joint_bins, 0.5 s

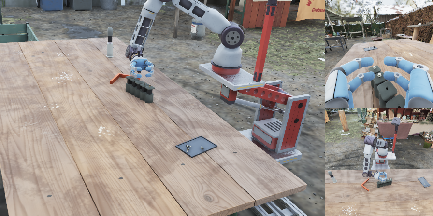R joints 26 56 107 72 89 -71, 805 13 893, 17 98 -11, 98 -18 -4, 20, tips 18 -18 130, 18 18 130, -18 18 131, -18 -18 131. Torso joints 380. Base. Camera 1531 1579 1544, -43 -79 -44, -89 44 7

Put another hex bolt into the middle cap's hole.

94 120 105 91 120 153 13 128 128 128 128 128 128 128 128 128 128 129 128 128 128 128 128
